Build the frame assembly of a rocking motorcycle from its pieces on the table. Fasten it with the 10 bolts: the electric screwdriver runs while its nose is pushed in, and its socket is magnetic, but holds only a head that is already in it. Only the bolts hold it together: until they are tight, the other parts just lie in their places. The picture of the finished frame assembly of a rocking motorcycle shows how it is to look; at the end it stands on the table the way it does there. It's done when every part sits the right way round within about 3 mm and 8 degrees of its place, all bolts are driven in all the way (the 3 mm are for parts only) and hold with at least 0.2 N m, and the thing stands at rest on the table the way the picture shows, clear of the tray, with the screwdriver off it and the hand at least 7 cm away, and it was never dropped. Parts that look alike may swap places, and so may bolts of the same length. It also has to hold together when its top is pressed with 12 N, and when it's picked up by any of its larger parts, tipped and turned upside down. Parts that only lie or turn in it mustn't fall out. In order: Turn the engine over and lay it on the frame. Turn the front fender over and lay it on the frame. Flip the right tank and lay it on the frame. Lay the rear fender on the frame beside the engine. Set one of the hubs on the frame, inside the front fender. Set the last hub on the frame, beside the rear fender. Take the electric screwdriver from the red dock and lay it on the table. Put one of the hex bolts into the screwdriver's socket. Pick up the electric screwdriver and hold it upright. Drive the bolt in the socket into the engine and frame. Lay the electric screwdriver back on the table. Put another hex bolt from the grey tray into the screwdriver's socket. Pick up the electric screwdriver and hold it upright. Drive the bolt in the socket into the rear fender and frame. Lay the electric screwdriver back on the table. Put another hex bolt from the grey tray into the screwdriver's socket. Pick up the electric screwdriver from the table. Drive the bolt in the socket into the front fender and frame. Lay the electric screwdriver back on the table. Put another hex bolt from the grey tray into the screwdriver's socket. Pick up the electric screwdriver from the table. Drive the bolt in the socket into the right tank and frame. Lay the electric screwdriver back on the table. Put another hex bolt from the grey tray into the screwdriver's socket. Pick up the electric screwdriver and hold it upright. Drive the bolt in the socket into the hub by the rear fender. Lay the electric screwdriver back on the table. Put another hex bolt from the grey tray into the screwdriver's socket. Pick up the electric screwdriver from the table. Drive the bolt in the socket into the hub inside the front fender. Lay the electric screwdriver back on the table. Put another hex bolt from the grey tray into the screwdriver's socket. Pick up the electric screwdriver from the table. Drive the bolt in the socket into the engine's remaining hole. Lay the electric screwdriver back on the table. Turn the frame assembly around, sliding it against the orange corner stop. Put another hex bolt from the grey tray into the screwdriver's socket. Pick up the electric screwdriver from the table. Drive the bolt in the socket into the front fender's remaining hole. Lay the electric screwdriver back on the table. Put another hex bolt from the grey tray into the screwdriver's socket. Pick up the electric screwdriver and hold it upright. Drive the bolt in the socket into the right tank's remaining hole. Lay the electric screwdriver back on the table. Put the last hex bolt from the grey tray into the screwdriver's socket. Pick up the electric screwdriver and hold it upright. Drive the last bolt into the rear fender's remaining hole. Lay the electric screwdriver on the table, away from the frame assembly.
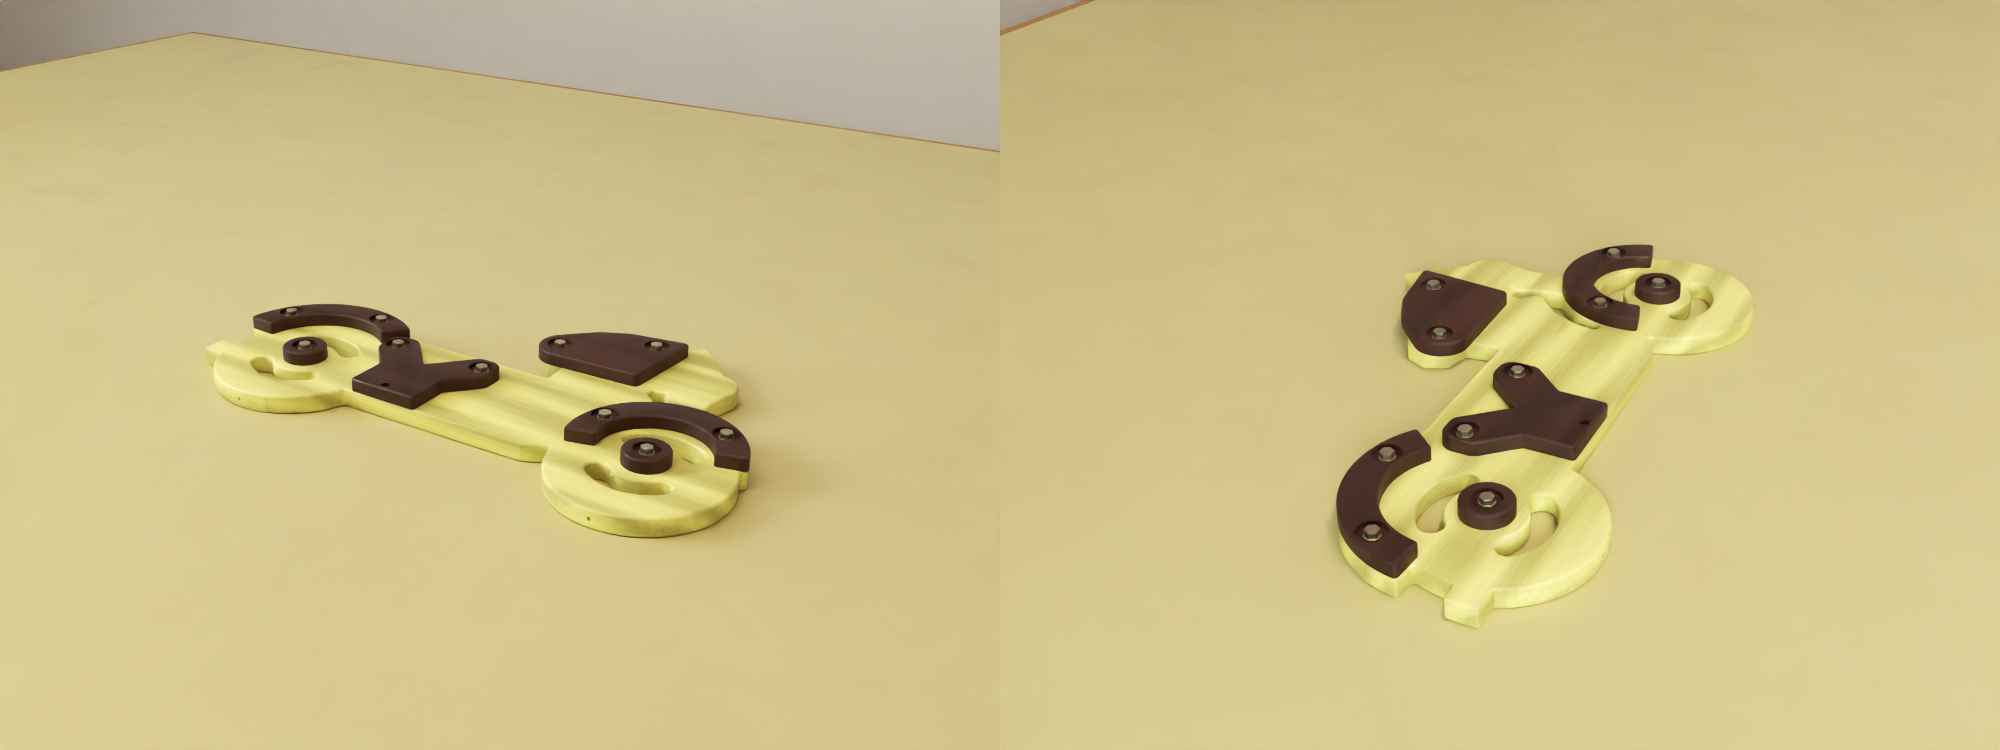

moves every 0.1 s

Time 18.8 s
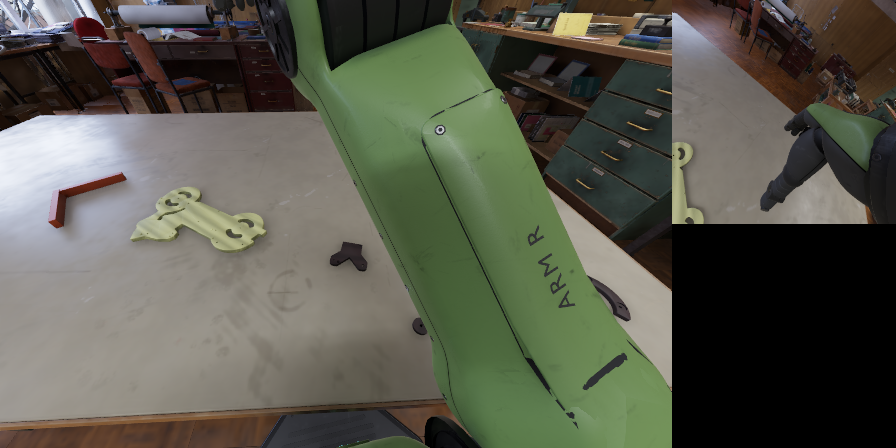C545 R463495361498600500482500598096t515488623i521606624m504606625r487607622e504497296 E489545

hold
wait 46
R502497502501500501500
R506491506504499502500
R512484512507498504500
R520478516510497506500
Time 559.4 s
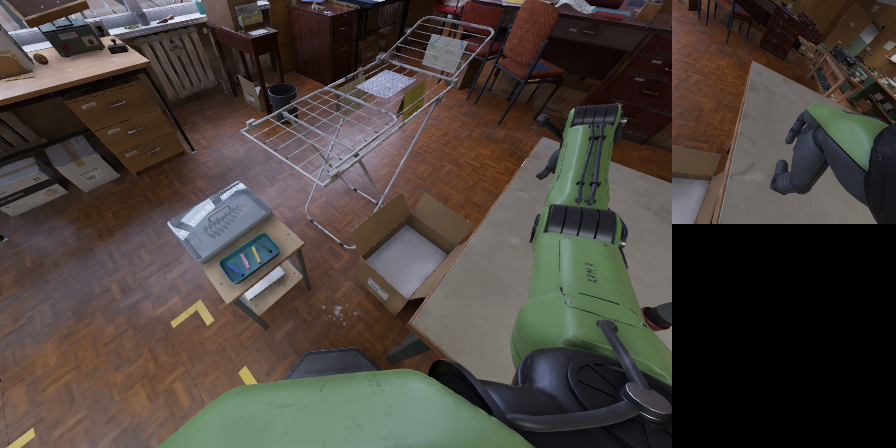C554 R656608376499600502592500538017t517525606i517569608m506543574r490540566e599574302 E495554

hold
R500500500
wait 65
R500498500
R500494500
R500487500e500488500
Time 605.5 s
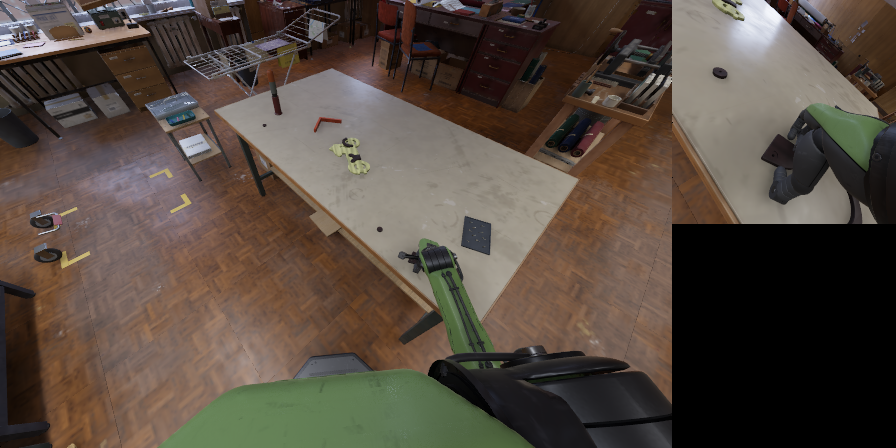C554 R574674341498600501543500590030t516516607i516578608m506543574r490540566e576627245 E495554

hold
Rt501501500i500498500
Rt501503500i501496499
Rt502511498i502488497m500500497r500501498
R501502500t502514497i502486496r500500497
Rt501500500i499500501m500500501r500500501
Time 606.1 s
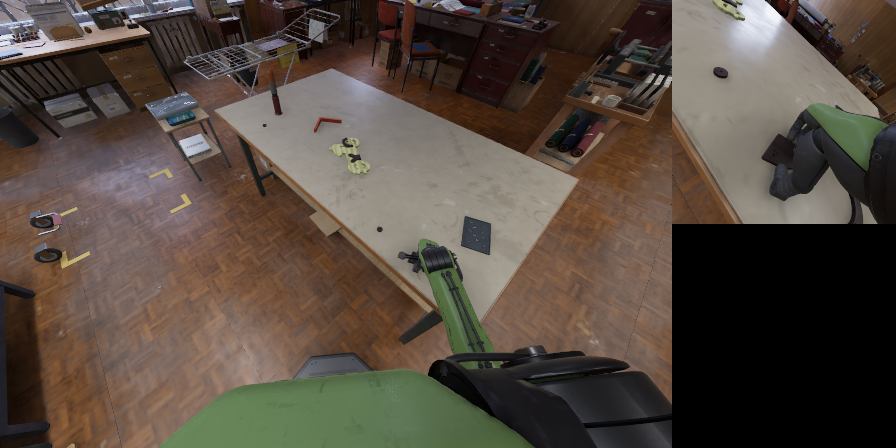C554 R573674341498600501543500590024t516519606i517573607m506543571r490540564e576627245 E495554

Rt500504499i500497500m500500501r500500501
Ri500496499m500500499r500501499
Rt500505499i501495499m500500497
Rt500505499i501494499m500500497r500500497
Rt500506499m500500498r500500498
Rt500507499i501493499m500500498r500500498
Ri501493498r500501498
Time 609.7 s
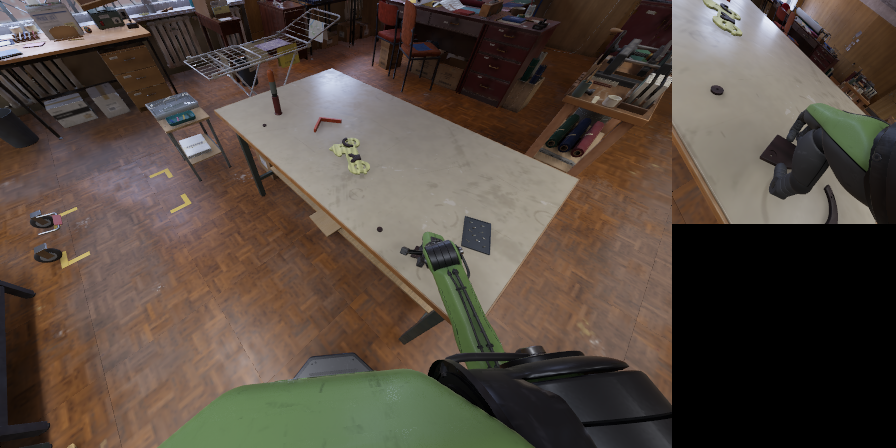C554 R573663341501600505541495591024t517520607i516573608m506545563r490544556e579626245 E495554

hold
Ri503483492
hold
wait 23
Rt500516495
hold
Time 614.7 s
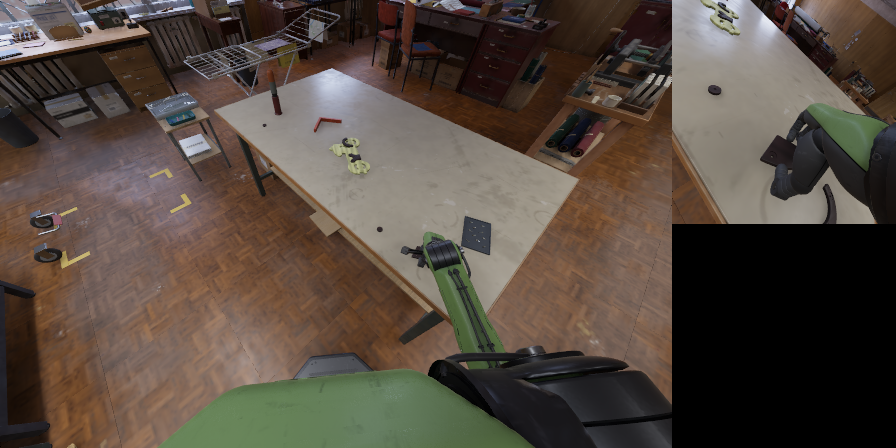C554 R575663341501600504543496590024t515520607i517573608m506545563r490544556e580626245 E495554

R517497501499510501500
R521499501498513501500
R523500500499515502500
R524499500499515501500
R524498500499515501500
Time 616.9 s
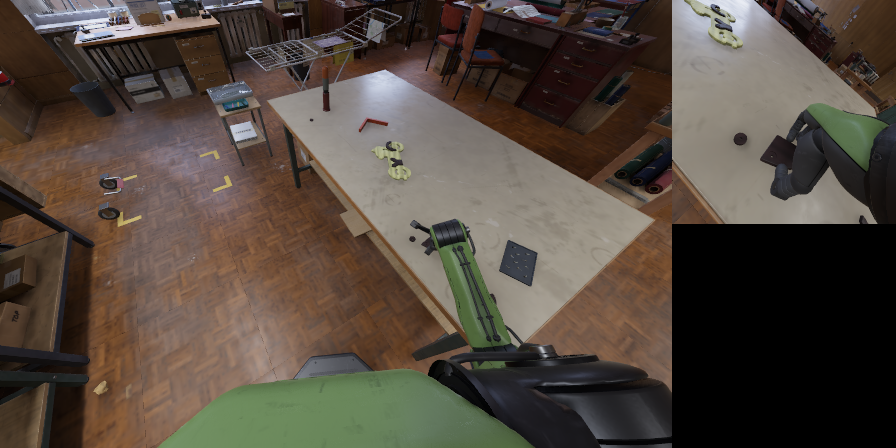C554 R584660348495600501568502573024t515520607i517573608m506545563r490544556e582624256 E495554

R520501485501506498500 B502500509
R524502482501508498500 B508500503
R518502487500506498500 B517500505
R507501496 B526500511
R498501504500500500500 B535500515
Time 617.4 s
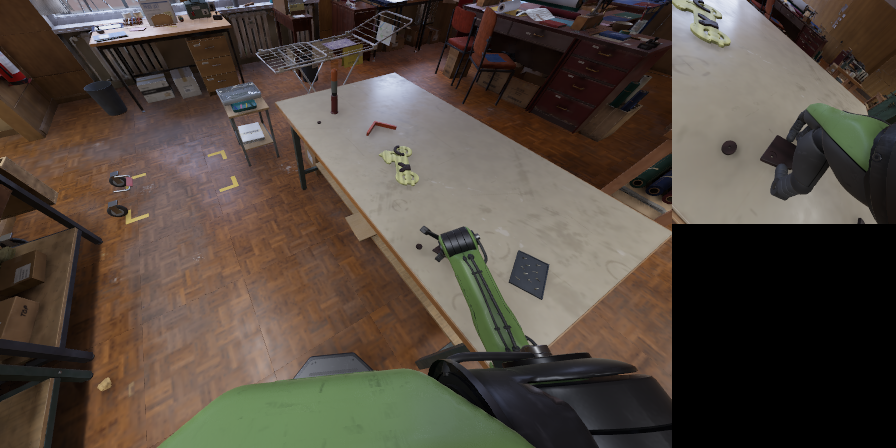C554 R592661343498600503574500567024t515520607i517573608m506545563r490544556e588621250 E495554

R495500506500499500500 B543501518
R494500505499498500500 B551501521
R494500505499498500500t502517494 B557501523
R495500505 B562501525
R496500505500499500500 B566502528
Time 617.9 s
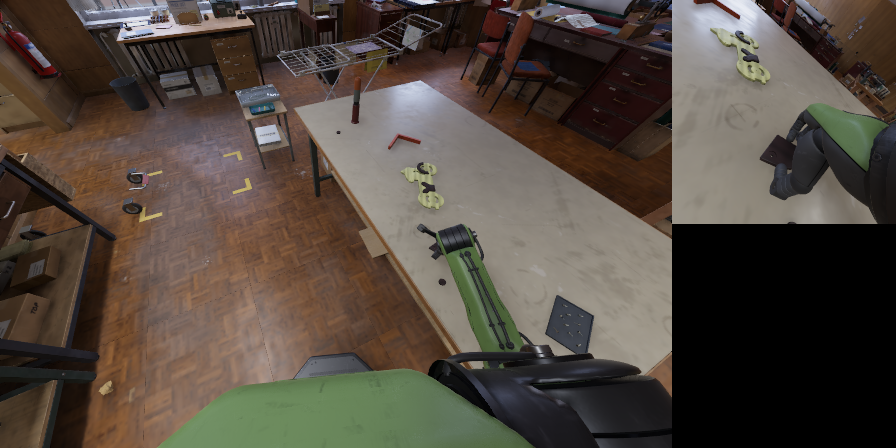C554 R589661345497600502573501569024t516520607i517573607m506545563r490544556e586622249 E495554

R496500504500499500500 B569502530
R496500503500499500500 B572502530
B573502529
B573502530
B571502529
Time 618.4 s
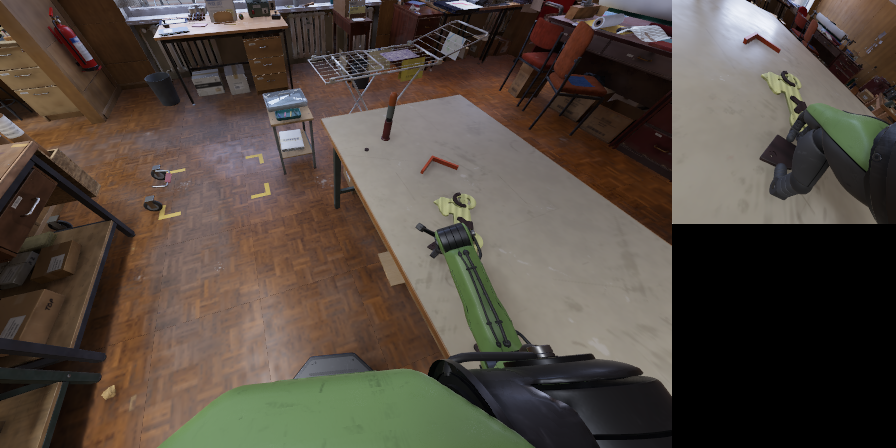C554 R588661345497600502572501570024t516520607i517573607m506545563r490544556e585622249 E495554

B568502528
R500499499 B564502526
R501499498t500517495 B559502524
R503499496501501500500 B553501521
R504500496501502500500 B546501518
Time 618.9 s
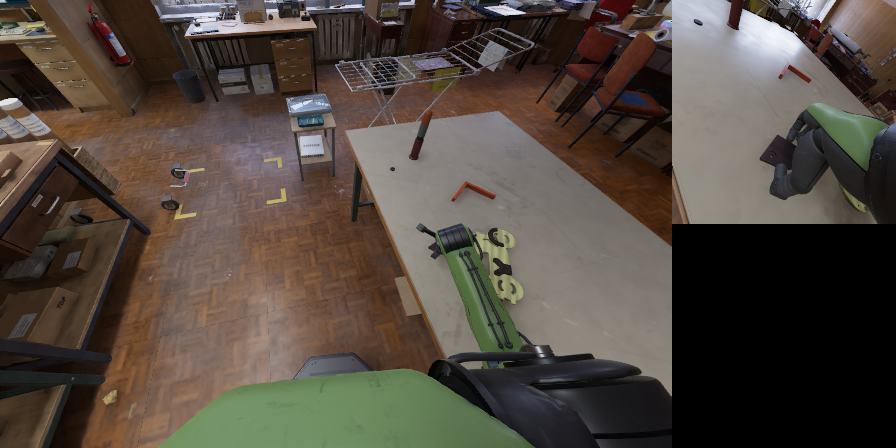C554 R589661344497600502572501569024t516520608i517573607m506545563r490544556e586622250 E495554

R505499494t500517494 B538501515
R504499495500501499500 B530501513
R505500494500502499500 B521501507
R506500493 B512500504
R506500493500502499500
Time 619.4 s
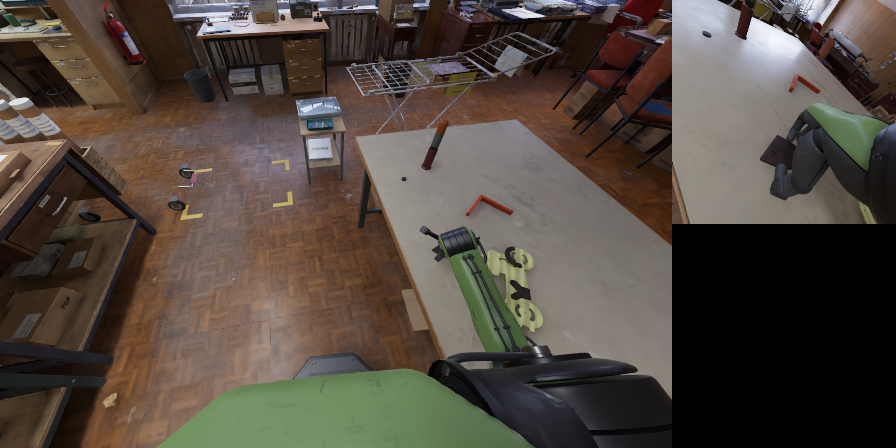C554 R592661342498600502574500567024t516520607i517573607m506545563r490544556e588621251 E495554

R505499494
R503499496500501500500
R501500499500501500500
hold
hold
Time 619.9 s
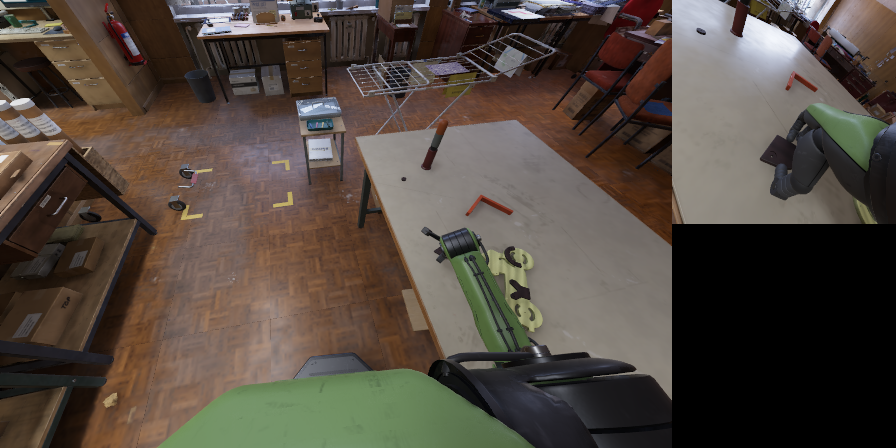C554 R593661341499600502576499566024t516520607i517573607m506545563r490544556e589621251 E495554

hold
R501499499
hold
hold
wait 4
R503500500500503500500
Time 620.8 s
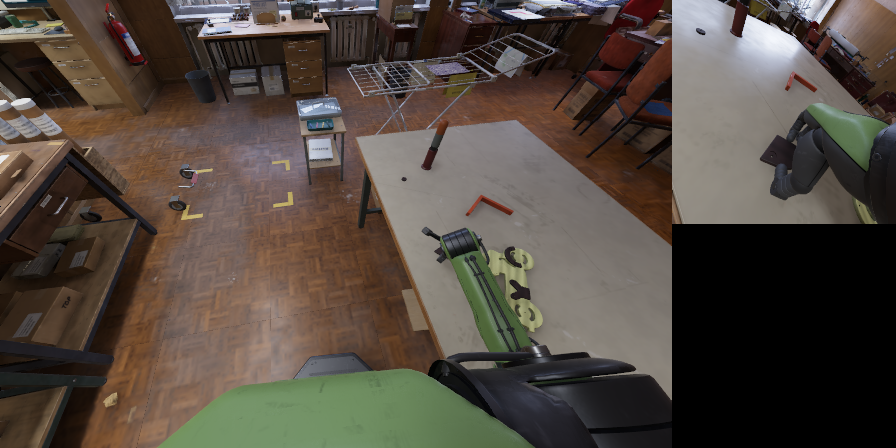C554 R593661341499600503576499565024t516520607i517573607m506545563r490544556e589620251 E495554

R509501500500506501500
R516502500500511501500
R522503499501515501500
R526502499501517501500
R528501499501518500500
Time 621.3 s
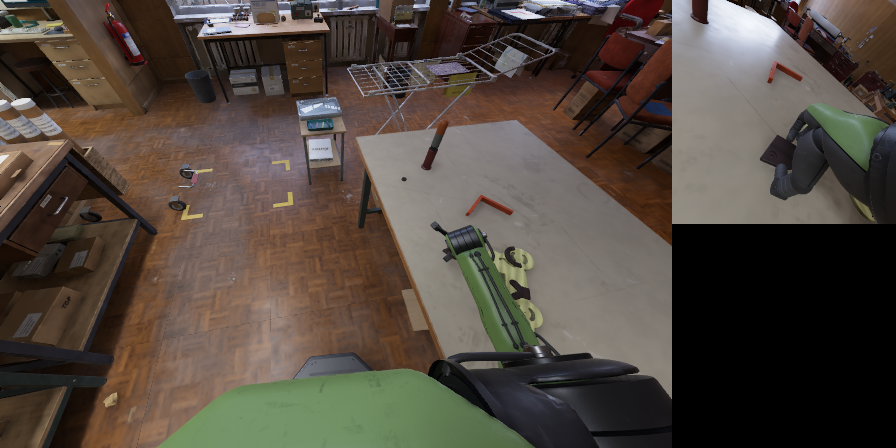C554 R602662341498600504588500548024t516520607i517573607m506545563r490544556e591618253 E495554

R528501498502518500500
R528500497502518500500
R528500495502518499500
R528500495502519499500
R528500494502519499500
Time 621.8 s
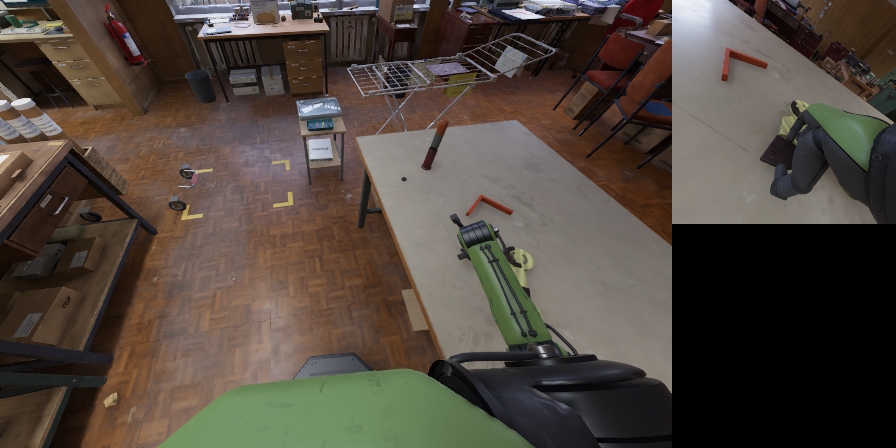C554 R616663340500600508599499517024t516520607i517573607m506545563r490544556e595615257 E495554

R528499493502518498500
R527500492502518498500
R526500492503518498500
R525502492503517498500
R524507492503516499500
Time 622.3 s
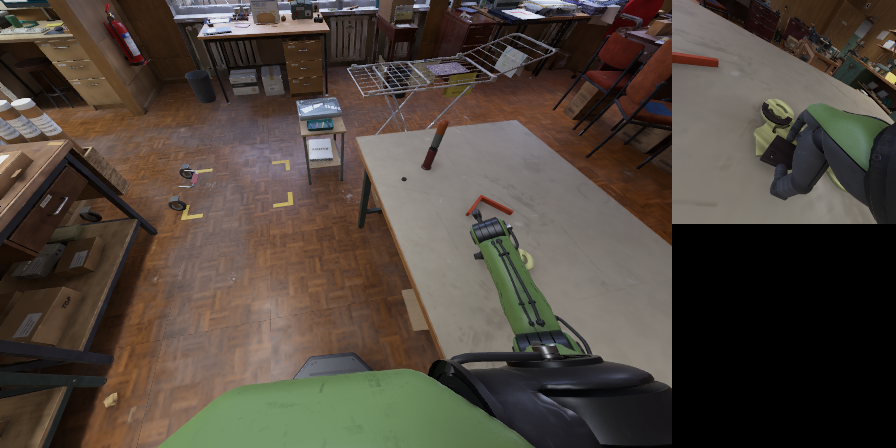C554 R631663337505599512599497484024t516520607i517573607m506545563r490544556e598612261 E495554

R518511494502512500500
R510515496502506501500
R503513497501502501500
hold
hold
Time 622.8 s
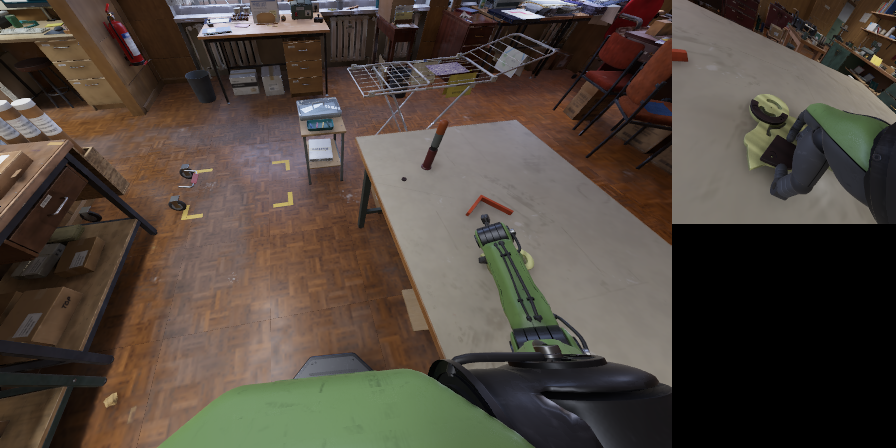C554 R636669335506599514596498473024t516520607i517573607m506545563r490544556e597612263 E495554

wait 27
Ri503484493
hold
hold
hold
hold
hold
hold
Rt501517494
hold
Rt501516494
R500501500501500500500t500514495i502486494r500500499
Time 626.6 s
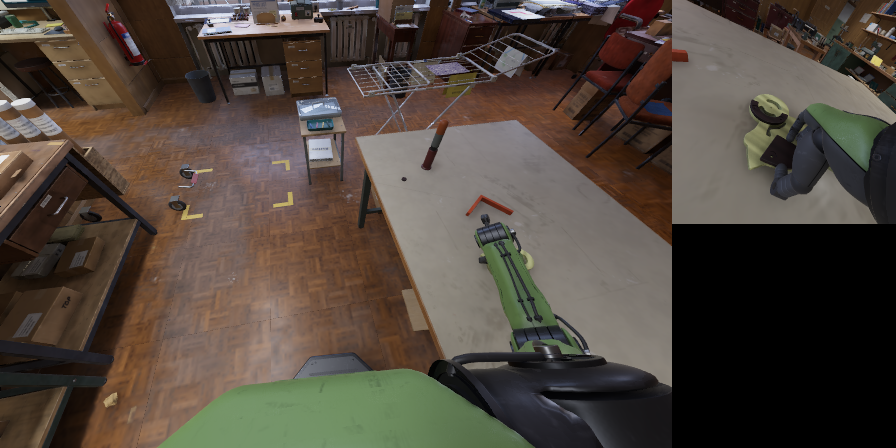C554 R636669335506599514596498473024t516520607i517573607m506545563r490544556e597612263 E495554

R500503501502501500500t500512496i502488495
R500504500i502489496
R500503500t500511497
R500502500t500510497
R500502500i501490496
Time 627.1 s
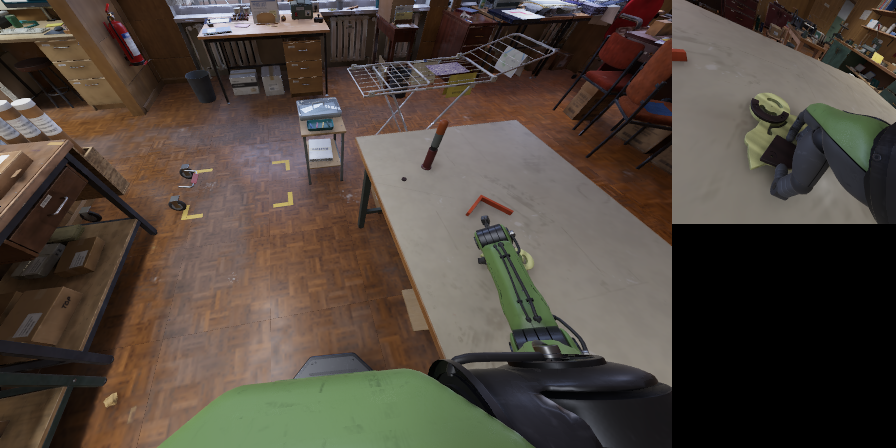C554 R636670335506599515596499472024t515520607i517573608m506545563r490544555e597612262 E495554

R500502500500500500500
hold
hold
Rt501510497
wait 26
Rt500508498i501492497
Rt500503499i500497499
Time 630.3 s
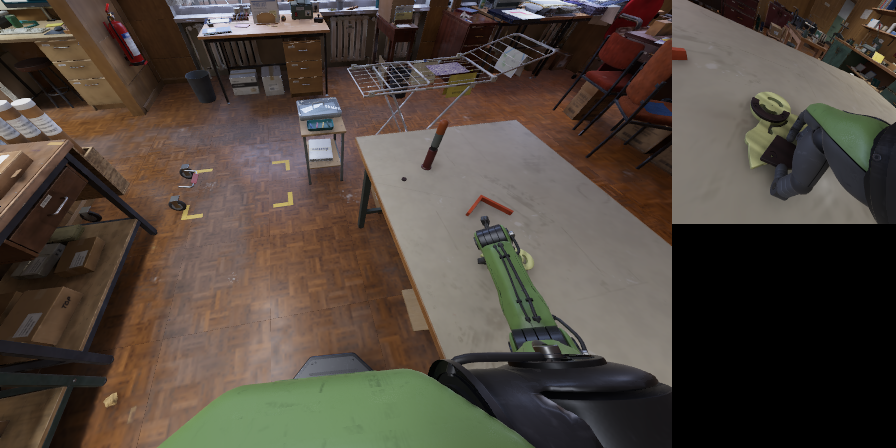C554 R636671335506599516596499472024t515520607i517573607m506545563r490543555e596612263 E495554

Rt500499500i500501500
Rt499498500i500502500
Rt498497500i500502500
Rt500498500i500502500
Rt500497500i499504500m500499503r500499503
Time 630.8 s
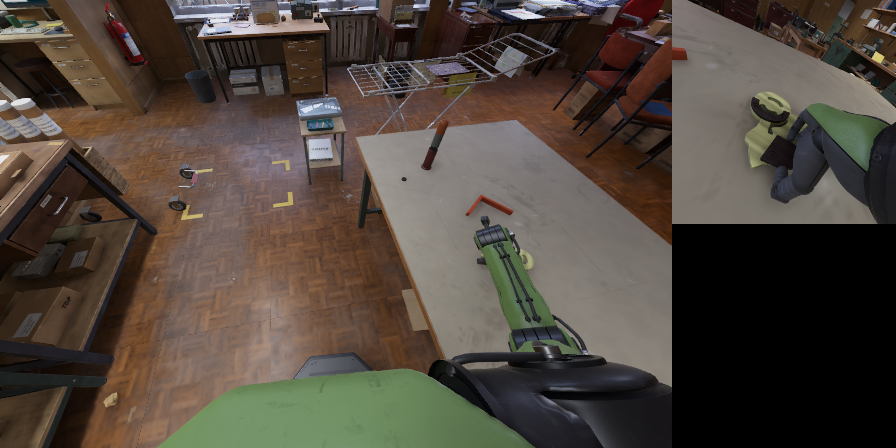C554 R636671335506599516596499472028t514517607i516575608m506545563r490543555e596612262 E495554

Rt501498500m500499507r500499505
Rt501499500m500498507r500499505
Rm500500506r500499505
R500499500m500500505r500499505
R499495500r500499504
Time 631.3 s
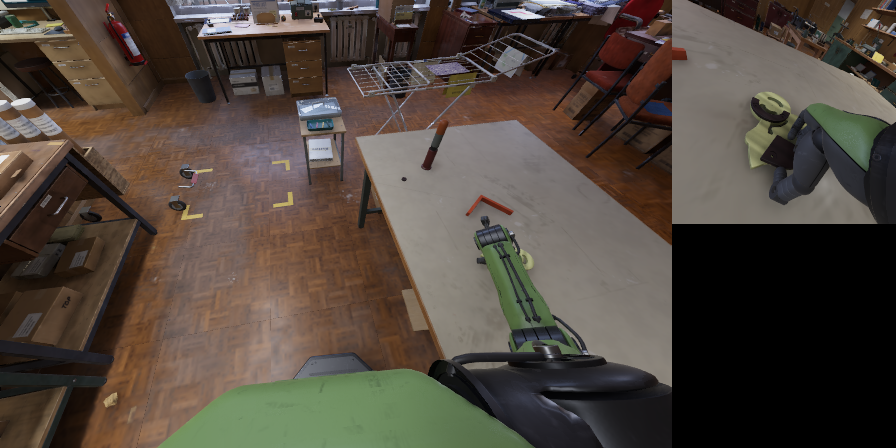C554 R636671335506599516596499472031t516515607i516578608m506543571r490542562e596612262 E495554

R499490500500500499500r500499503
R500484500499500498500
R500480500499500498500
R499479500499500498500
R499481500499500498500
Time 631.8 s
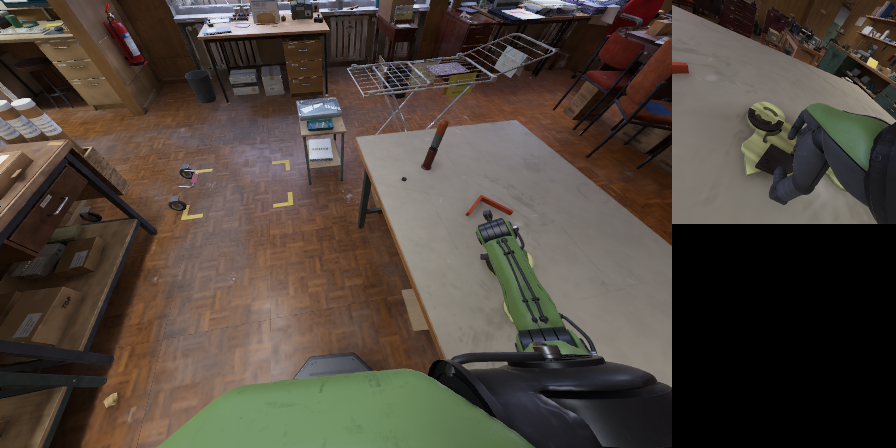C554 R636663335509599514596495472031t516515607i516579608m506543574r490540566e599611262 E495554

R500488500
hold
hold
R500500500500500500500
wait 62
B500500498
R501500498500501500500 B500500493
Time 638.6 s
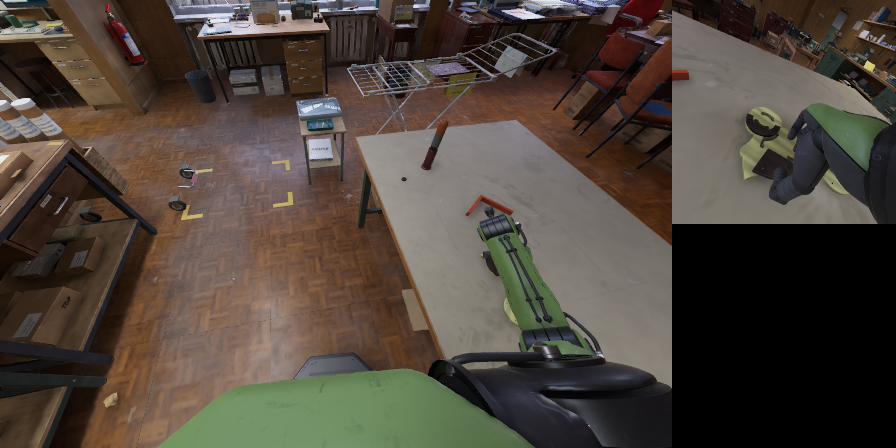C554 R636660335510599514596494472031t516515607i516579608m506543574r490540566e600610262 E495554

R505501494500502499500 B500500485
R509502490499503498500 B500500477
R511502487499504498500 B500500469
R512502487499504497500 B500500462
R512503487499504497500 B500500455
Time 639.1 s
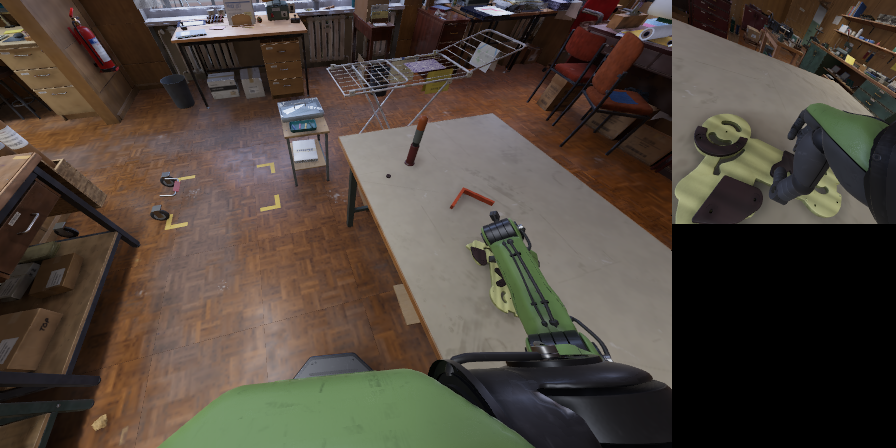C554 R640661330514598512594490467031t516515607i516579608m506543574r490540566e601609260 E495554

R511503487499504497500 B500500448
R510502487500504497500 B500500442
R510502488500503497500 B500500436
R509502489499503498500 B500500431
R508502489499503498500 B500500426
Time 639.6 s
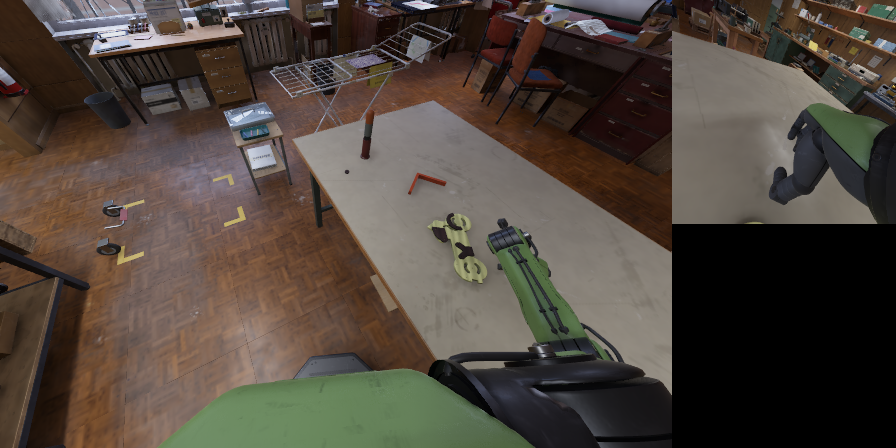C554 R646662324519598510591486461031t516515607i516579608m506543574r490540566e604608257 E495554

R507502490499503498500 B500500423
R506502491 B500500420
R505502493500502499500 B500500416
R504501494500502499500 B500500415
R504500495 B500500413
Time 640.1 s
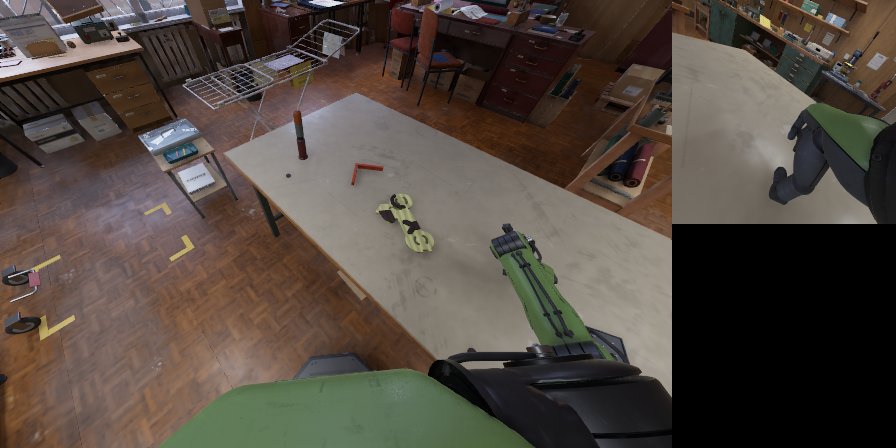C554 R649663320522597508589483458031t516515607i516579608m506543574r490540566e604607255 E495554

R503500496500501499500 B500500413
R502500497 B500500413
B500500414
B500500415
R498499501500499500500 B500500418
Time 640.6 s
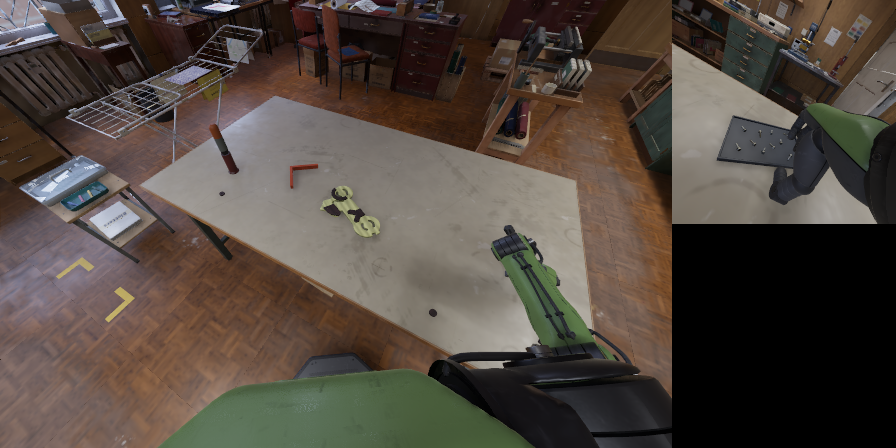C554 R650664319523597508588482457031t516515607i516579608m506543574r490541566e606607251 E495554

R496498503 B500500422
R495498505500498501500 B500500426
R495498507500498501500 B500500430
R494498508500498501500 B499500435
R493497509501498502500 B499500441
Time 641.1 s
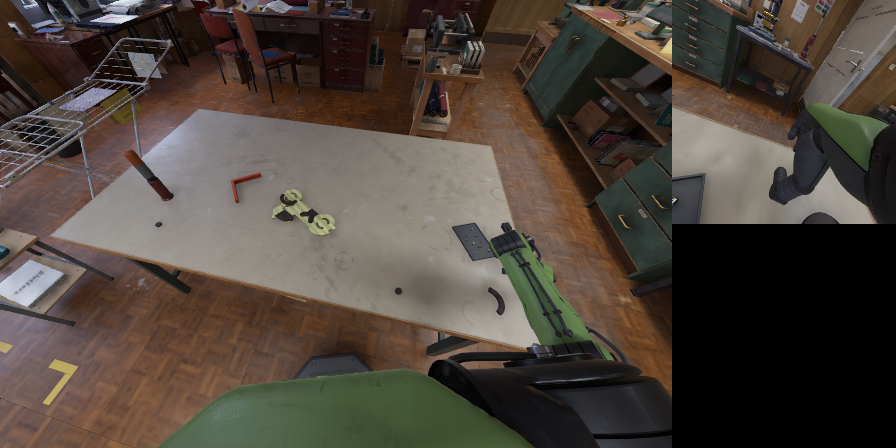C554 R648663322521597509590484460031t516515607i516579608m506543574r490541566e604607256 E495554

R492497510501497502500 B500500447
R491497511501497502500 B501500454
R490497512500497502500 B500500461
R489497512500497502500 B500500468
R489497512501496502500 B500500475
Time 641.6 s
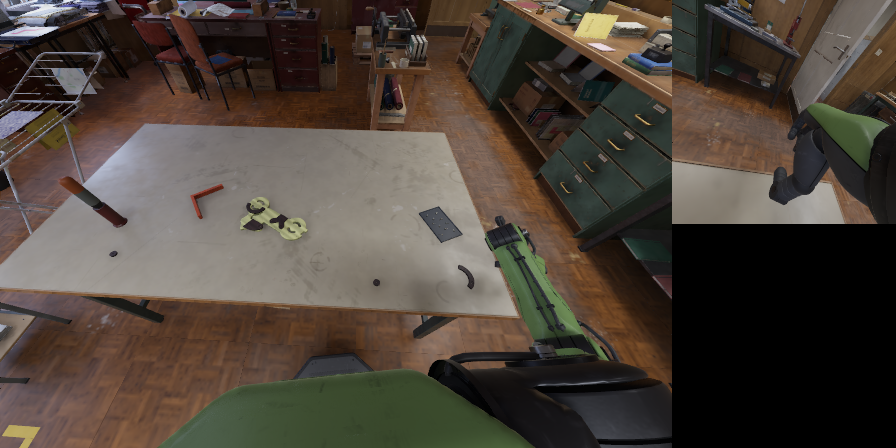C554 R643661327517598511593488464031t516515607i516579608m506543574r490541566e602609258 E495554

R489497513501496502500 B500500483
R488497514501496503500 B500500492
R487497514501496503500
R488497512501496502500
R492498508
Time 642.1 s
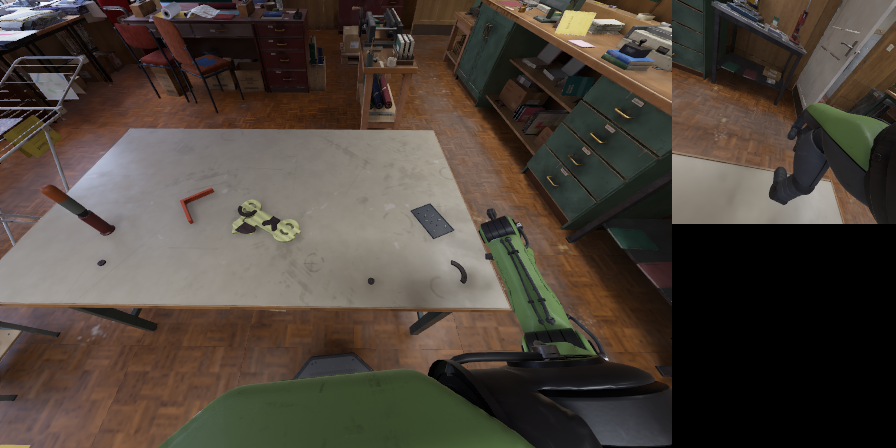C554 R637660334511598513595493471031t516515607i516579608m506543574r490541566e600610261 E495554

R496499504500499501500
R498500502
hold
hold
hold
hold
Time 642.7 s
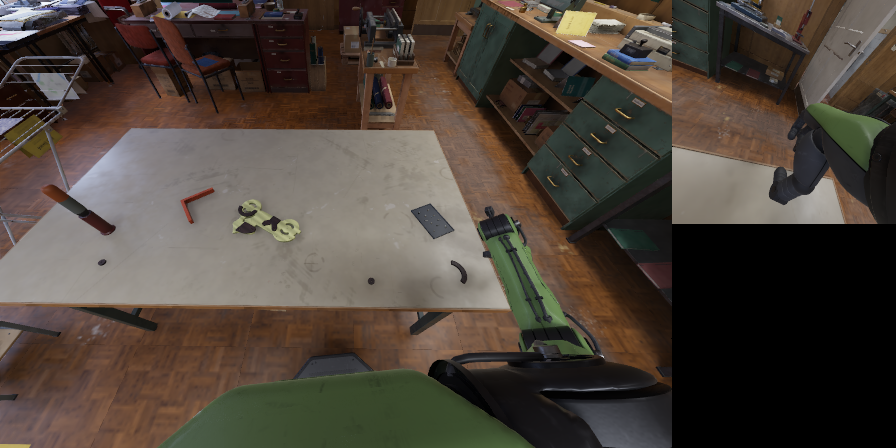C554 R636660335510599514596494472031t516515607i516579608m506543574r490541566e600610262 E495554

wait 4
R499500500500499500500t501506499i501494500
R495501500499496500500t501509500i501493500
R491502500498492500500t500503499i500497499r500500499
R487503501497488500500t500504499i500495499m500500497r500500497
R485503501497485500500t501506498i501493498
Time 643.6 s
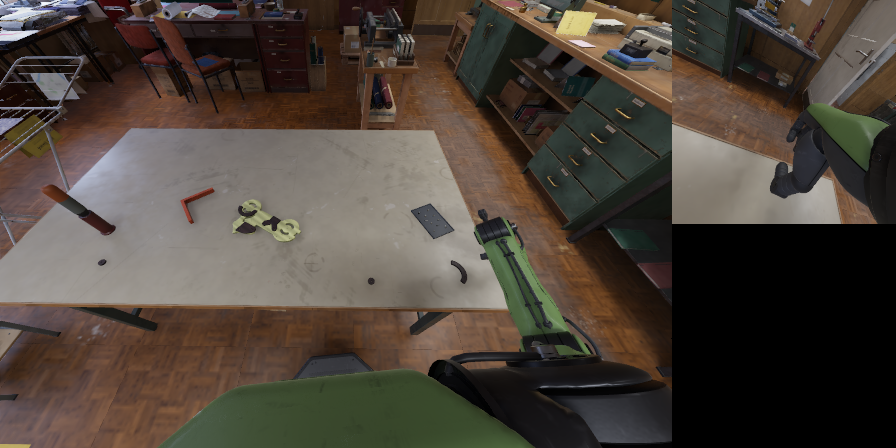C554 R632661335508599512599494485020t516523606i517571607m506544572r490541564e599611260 E495554

R483503501497484500500m500500497r500500497
R482503500497483500500t501506499i501494499m500500497r500500497
R481504500496483500500t501505499i501496499m500500497
R480503499496483500500t500504499i500496499m500500497r500500497
R480502499497483500500t500504500i500497500m500500497r500501497
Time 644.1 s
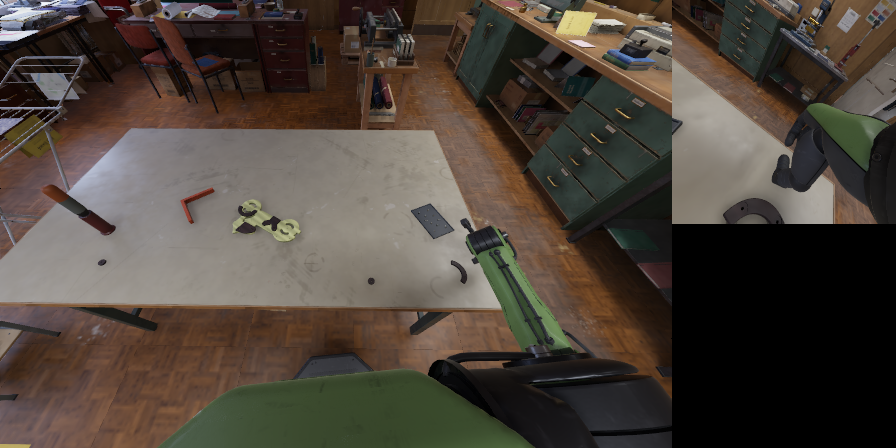C554 R622662335505600507599494516006t517532604i518562605m507544568r490541559e599613253 E495554

R480503498497483500500t500496502i499504503m500500506r500500506
R480503498497483500500m500500506r500499506
R479502497497483499500m500500506r500499506
R480502497498484499500r500500502
R483504497498487500500t500499500
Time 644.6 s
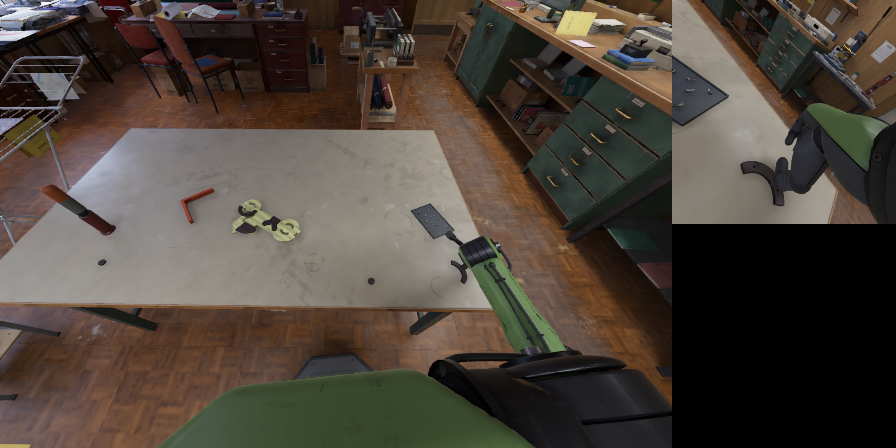C554 R612663333505600504589494545013t518528606i517567608m507543574r490540566e599614247 E495554

R487510498498491501500
R492513499499494502500
R496509499
hold
hold
hold
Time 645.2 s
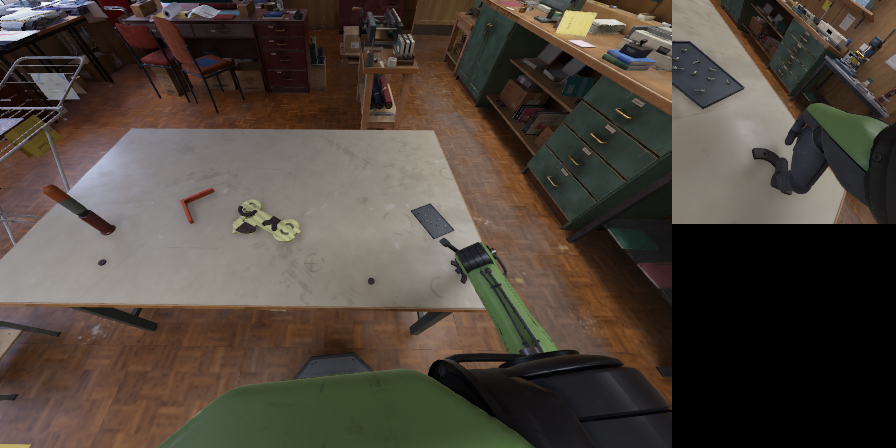C554 R609667332503600503586496551013t518527606i517567608m507543574r490540566e597615244 E495554

hold
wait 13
R499504502
R497511504499500502500
R496516504499500503500
R497516503
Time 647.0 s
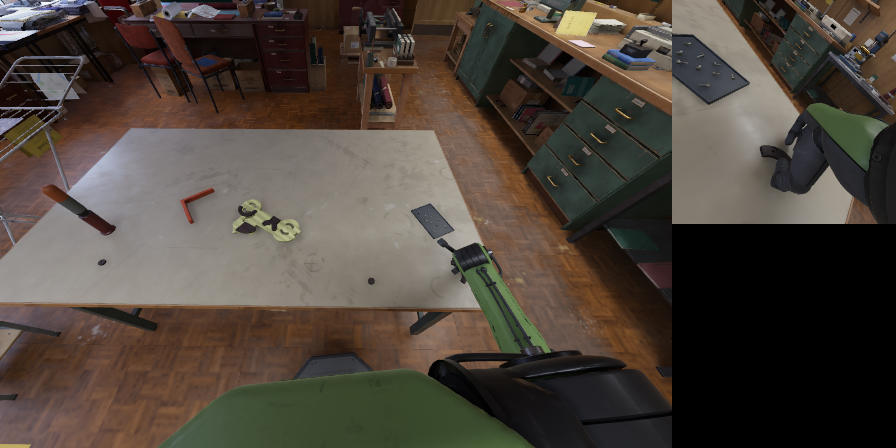C554 R608671333501600502586498551013t518527606i517567608m507543574r490540566e595617246 E495554

R499512501500499502500
hold
R500501500500500500500
hold
Rt500501500
Rt500503499i501497499m500500499r500500499
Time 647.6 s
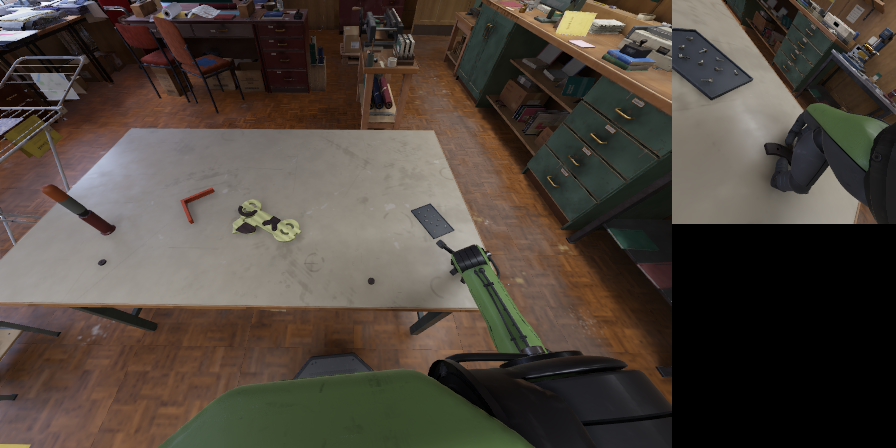C554 R608674334499600502586500551013t518527606i517567607m507543574r490540566e594618246 E495554

Rt500505498i501495498m500500497r500500497
Rt500506498i501494498
Rt500505499m500500497r500500497
Ri500497500m500500497r500500497
Rt500503500i500497500m500500497
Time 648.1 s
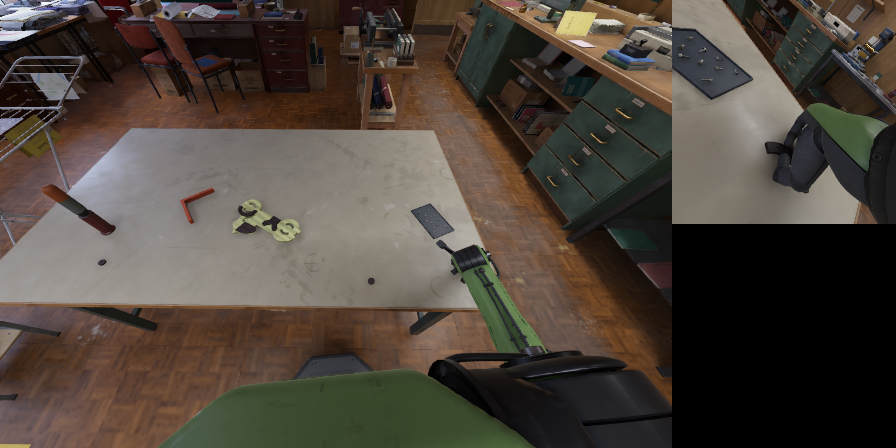C554 R608674334499600502586500551004t518534605i518561606m507543570r490540562e594618246 E495554

Rm500500497r500500497
Rt501504499i501495499m500500497
Rt501504499m500500497r500501497
Rm500500497
Rt501505498i501494498r500501498
